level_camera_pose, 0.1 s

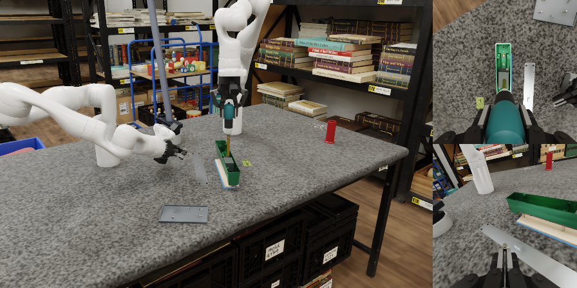R -128 532 1253, 49 42 76, 76 21 -61, 2. L 46 362 1215, 0 100 0, -99 0 -14, 37. Camera 628, 0 37 93, 100 -1 0
R468633563549542576576521439002 L512590554500600500401500486037

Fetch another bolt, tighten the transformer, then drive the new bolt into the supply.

R468633563549543576576521439000 L513591561500600500401500486027
